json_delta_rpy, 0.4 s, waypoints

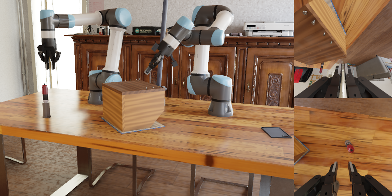R 480 -482 302, 0 0 -100, 11 -99 0, 27. L 518 119 311, 27 -56 -78, 91 42 2, 6. Camera 1868 603 491, -92 -33 -22, -34 94 0

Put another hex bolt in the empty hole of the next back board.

{"right": {"position": {"x": 0.0, "y": 0.0, "z": -0.1}, "rotation": {"roll": 0.2, "pitch": 0.0, "yaw": 0.1}}, "left": {"position": {"x": 17.7, "y": -54.7, "z": -40.0}, "rotation": {"roll": -7.6, "pitch": -2.1, "yaw": -0.3}, "grip": 0.00}}
